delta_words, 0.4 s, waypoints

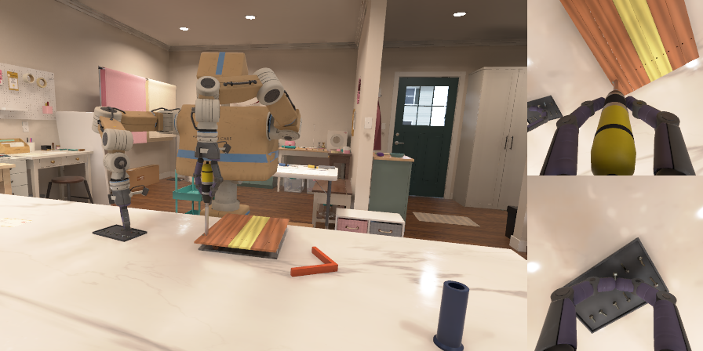R -448 369 1030, 9 99 5, 48 0 -88, 0, tips 0 -7 129, 0 7 130. L -161 200 927, 0 100 3, 77 2 -63, 25, tips 0 22 145, 0 -20 146. Base. Camera 378, 1 16 99, 100 -4 0

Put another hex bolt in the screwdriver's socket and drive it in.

R right 0t500502499i500496498 L down 5 away 1 close 15t500477490i500533485
